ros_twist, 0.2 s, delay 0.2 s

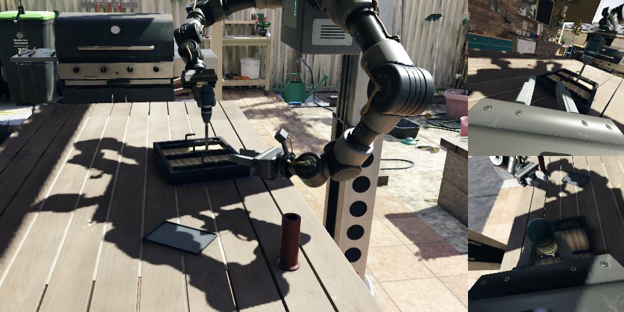R 396 37 210, -24 73 -64, 95 32 0, 36. L 312 322 132, 81 -58 -2, -58 -81 0, 40. Base. Camera 407 1458 543, -7 -94 -34, -100 7 2

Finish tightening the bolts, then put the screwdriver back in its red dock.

right_twist: {linear: {x: -0.001, y: 0.000, z: 0.003}, angular: {x: -0.01, y: 0.01, z: -0.02}}
right_gripper: {position: 0.026}
left_twist: {linear: {x: 0.000, y: 0.000, z: 0.000}, angular: {x: 0.00, y: 0.00, z: 0.00}}
left_gripper: {position: 0.041}
cmd_vel: {linear: {x: 0.000, y: 0.000}, angular: {z: 0.00}}
